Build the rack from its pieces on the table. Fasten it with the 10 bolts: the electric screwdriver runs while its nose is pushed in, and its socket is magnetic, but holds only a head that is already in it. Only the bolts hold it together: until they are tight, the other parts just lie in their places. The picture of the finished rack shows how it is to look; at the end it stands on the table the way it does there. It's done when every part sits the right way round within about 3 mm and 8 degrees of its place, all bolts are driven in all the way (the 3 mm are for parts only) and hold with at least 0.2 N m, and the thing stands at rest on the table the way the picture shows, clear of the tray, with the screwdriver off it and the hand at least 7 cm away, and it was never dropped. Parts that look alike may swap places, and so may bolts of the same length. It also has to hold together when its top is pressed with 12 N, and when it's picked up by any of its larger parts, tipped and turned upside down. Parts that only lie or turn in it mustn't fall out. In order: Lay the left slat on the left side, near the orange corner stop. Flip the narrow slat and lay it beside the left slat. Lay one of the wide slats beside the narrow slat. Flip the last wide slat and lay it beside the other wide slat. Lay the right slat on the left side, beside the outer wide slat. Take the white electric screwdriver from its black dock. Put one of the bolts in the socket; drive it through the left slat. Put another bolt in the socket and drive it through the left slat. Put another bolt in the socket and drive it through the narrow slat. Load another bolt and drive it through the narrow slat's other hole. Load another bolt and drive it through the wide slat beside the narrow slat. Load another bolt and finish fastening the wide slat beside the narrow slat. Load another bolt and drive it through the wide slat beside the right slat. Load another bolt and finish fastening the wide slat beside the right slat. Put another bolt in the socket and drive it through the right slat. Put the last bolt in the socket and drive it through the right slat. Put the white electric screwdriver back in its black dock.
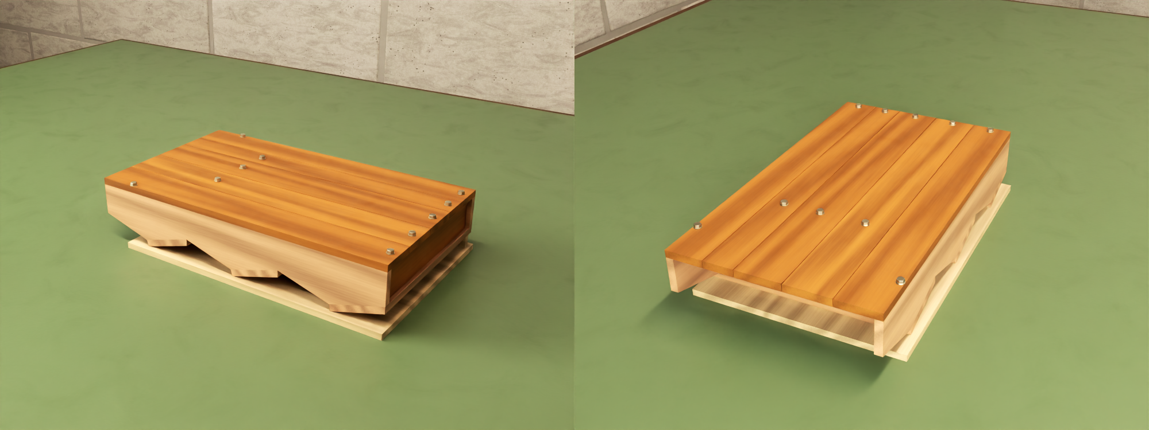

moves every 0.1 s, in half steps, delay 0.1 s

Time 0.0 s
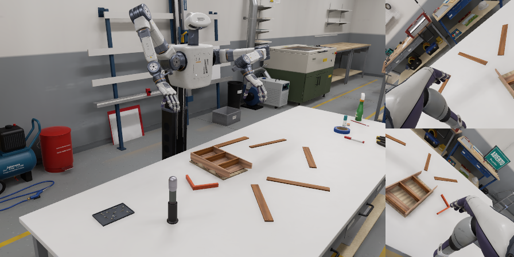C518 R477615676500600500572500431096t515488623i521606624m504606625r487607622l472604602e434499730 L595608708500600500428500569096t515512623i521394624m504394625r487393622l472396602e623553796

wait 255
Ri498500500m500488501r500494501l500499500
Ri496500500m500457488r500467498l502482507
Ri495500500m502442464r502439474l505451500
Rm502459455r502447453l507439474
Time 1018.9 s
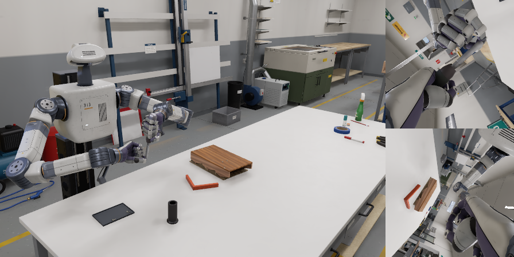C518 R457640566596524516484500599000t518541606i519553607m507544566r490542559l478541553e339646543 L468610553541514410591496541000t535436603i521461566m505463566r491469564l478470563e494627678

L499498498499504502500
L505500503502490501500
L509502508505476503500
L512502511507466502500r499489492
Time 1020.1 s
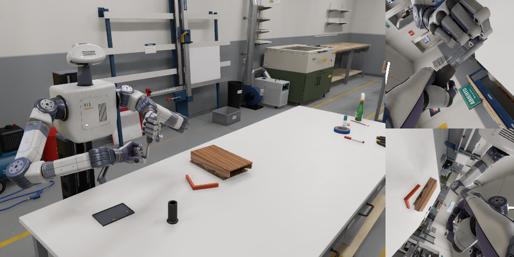C518 R457640566596524516484500599000t518540606i519553607m507544566r490542559l478541553e339646543 L475611559580522444559492581000t535436603i520461566m505463566r491468564l478470563e488633668

Ri501497499 L503500518507458502500r498490491
L503500518509458502500
L501500516507458502500
Ri500498499 L501500516507458502500
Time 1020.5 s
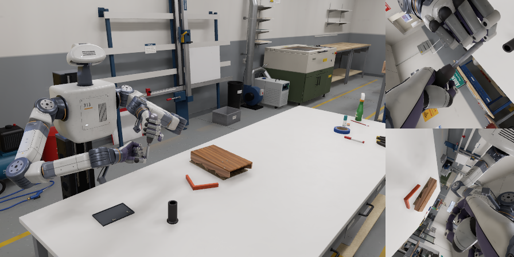C518 R457640566596524516484500599000t518540606i520553607m507544566r490542559l478541553e339646543 L476612563592525469535488593000t535436603i520461566m505463566r491469564l478470563e484632659

Rt499503498 L499500517507456502500
L499500517507456502500r499490491
L497500518507458502500
L494500516507462502500
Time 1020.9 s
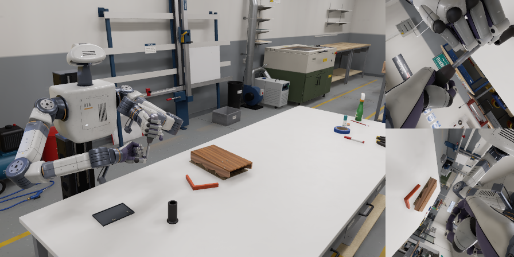C518 R457640566596524515484500599000t518540606i519553607m507544566r490542559l478541553e339646543 L477612567596526497508484598000t535436603i520461566m505463566r491469564l478470563e479629649

hold
hold
hold
L499500502501498502500
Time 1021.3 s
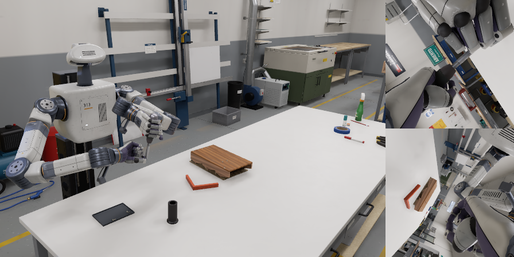C518 R457640566596524516484500599000t518540606i519553607m507544566r490542559l478541553e339646543 L476612569596526510495481598000t535436603i520461566m505463566r491469564l478470563e476626644

L498500501
hold
Li500494493
hold
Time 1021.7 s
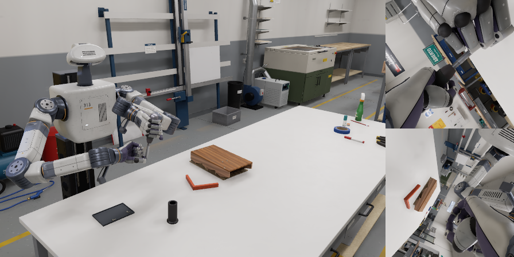C518 R457640566596524516484500599000t518540606i519553607m507544566r490542559l478541553e339646543 L476612569596527511494481598000t535436603i520461566m505463566r491469564l478470563e476626644

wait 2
Rt499502499l501500501
Rm500500501
Ri500499499r500499501
Ri500499500m500500502l500499501
